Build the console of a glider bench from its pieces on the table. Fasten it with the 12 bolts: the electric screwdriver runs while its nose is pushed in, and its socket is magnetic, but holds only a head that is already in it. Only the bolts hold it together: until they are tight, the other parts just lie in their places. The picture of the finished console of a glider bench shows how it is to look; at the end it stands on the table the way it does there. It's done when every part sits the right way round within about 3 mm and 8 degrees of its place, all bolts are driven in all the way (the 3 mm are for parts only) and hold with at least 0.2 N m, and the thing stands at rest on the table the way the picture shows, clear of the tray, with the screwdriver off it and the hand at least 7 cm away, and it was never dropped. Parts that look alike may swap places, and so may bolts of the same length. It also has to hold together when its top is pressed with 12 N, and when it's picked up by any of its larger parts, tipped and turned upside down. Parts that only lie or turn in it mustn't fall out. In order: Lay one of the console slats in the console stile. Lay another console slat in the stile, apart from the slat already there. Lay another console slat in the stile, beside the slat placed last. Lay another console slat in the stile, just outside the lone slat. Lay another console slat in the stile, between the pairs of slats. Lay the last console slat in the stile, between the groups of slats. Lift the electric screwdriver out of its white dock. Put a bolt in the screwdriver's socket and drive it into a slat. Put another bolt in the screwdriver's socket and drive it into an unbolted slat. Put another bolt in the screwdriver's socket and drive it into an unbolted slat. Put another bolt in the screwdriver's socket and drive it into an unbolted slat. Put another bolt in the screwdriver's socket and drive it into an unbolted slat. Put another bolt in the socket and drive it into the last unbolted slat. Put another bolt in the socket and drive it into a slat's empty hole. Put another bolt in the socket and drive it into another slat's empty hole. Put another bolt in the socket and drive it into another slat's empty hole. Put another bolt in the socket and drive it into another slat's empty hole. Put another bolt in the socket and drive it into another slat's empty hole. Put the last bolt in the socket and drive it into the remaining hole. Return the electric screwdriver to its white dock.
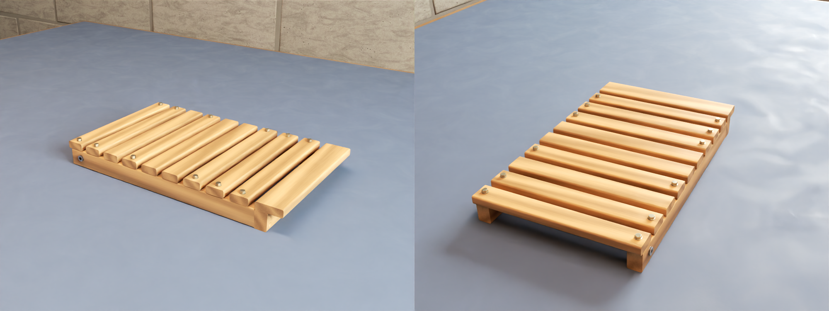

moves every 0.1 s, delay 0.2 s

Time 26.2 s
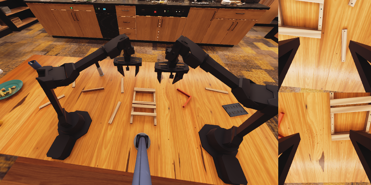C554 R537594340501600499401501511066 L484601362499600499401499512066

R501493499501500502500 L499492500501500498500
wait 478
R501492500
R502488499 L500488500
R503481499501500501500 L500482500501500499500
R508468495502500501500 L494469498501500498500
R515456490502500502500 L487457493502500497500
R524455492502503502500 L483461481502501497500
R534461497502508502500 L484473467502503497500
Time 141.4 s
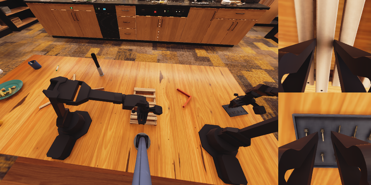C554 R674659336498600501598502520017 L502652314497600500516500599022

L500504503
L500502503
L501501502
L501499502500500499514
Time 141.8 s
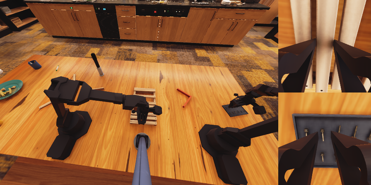C554 R674659336498600501598502520017 L502654314496600500516500599022

L502496501500500498500
L502491500
L503490500500501497494
L503489500
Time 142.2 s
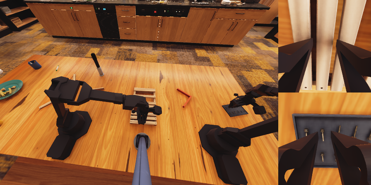C554 R674659336498600501598502520017 L502654315497600500516500599035

L503481500
L504470500500500495500
L505456500
L507442500
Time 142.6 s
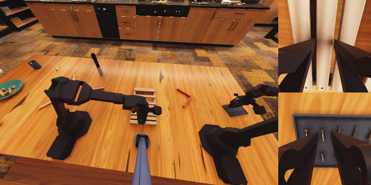C554 R674659336498600501598502520017 L502654315496600500517501599025

L505437508501498494500
L501438519501494495500
L494448536501490496500
L487461552501485497500
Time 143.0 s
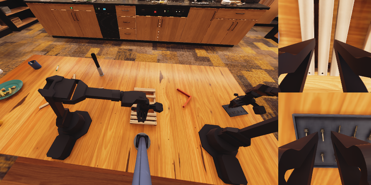C554 R674659336498600501598502520017 L502643315497600500516500599025

L480471564501482497500
L476476569501480496500
L472479568501480496500
L468481565501481497500
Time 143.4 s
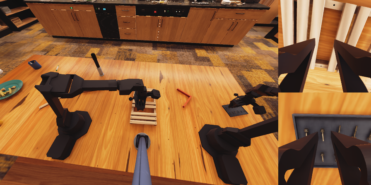C554 R674659336498600501598502520017 L498635330496600500501500600025

L465482562501481497500
L461484560501481497500
L457485558502481497500
L455486556502480496515
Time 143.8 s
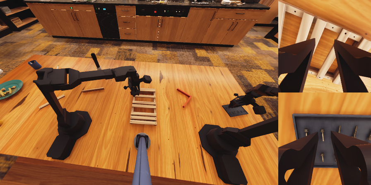C554 R674659336498600501598502520017 L488633351497600499480500598025

L453486553502480496500
L451486551502480497500
L449486548502480497500
L448487545503480497500
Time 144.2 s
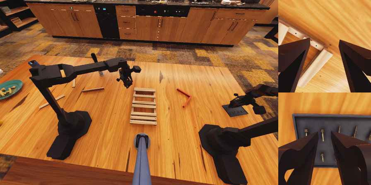C554 R674659336498600501598502520017 L473633369497600498459500591040

L446487541503480497500
L443486539504480497500
L439485536504479497500
L437483533505479497500
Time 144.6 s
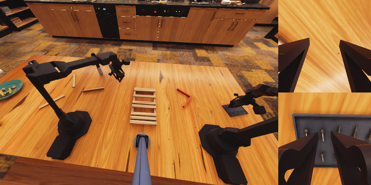C554 R674659336498600501598502520017 L456633383498600498440500580040

L435480528505479497500
L435478524506480497500
L434476519507480496500
L432475515508479496500
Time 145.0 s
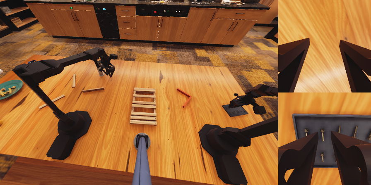C554 R674659336498600501598502520017 L436631393499600499424500565040

L431475511509479497500
L431476507508479498500
L432481504507479498500
L432487501505478499500
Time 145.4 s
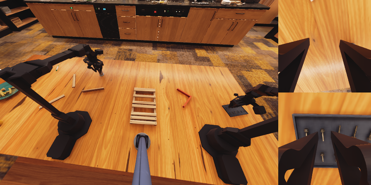C554 R674659336498600501598502520017 L415626398501600505411499546040

L432498498502478500500
L433508495499478500500
L434515492498479500500
L434518490497479500500
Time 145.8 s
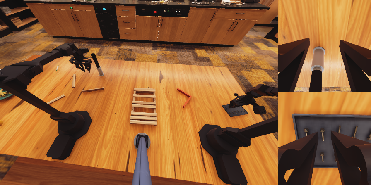C554 R674659336498600501598502520017 L393625398500600506403499523040

L434522486496478499500
L435524482496478499500
L437526478497478499500
L441529478497479499500
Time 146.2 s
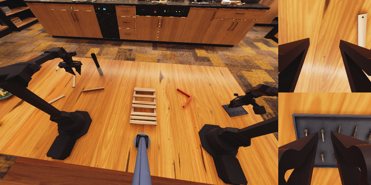C554 R674659336498600501598502520017 L372632395500600502400500500040

L453534485498483499500
L467541497498489499500
L480539510500494500500
L488532519
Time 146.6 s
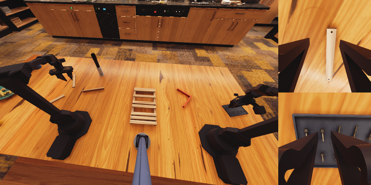C554 R674659336498600501598502520017 L354641389501600498402501478040

L491520522502499501500
L492511522
L494504518
L495501515
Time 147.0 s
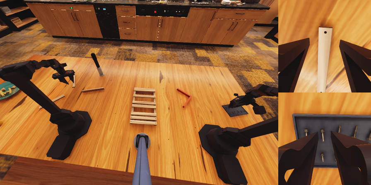C554 R674659336498600501598502520017 L350653392502600496403501475040

L496499512
L496498511
hold
hold
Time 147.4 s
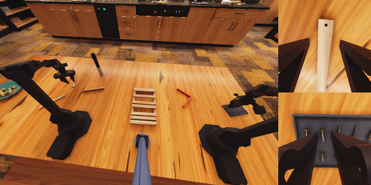C554 R674659336498600501598502520017 L349655395502600497403501475040

L498493506
L498492505
hold
L498491505
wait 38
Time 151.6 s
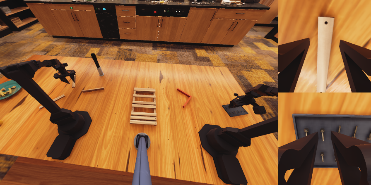C554 R674659336498600501598502520017 L349655396502600497403501475040

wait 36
L498492504503500501491
L497495508
L495500514502501501500
L493504520
L492506523
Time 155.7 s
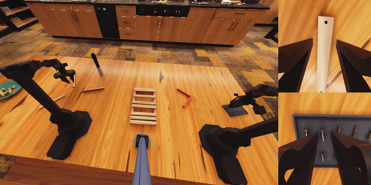C554 R674659336498600501598502520017 L349655396501600497403501475031

L493504522
L493502520
L494501518
L495500516502500501500
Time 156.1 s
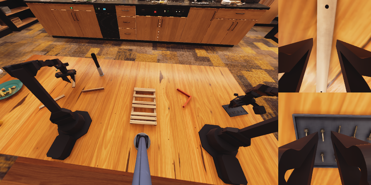C554 R674659336498600501598502520017 L347658401501600497403501476031

L496500514
L496498513
L496497511
L496496509
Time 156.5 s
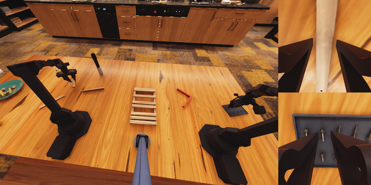C554 R674659336498600501598502520017 L346660404501600497403501476031

hold
L498495506502500501489
L498493505
L498491505
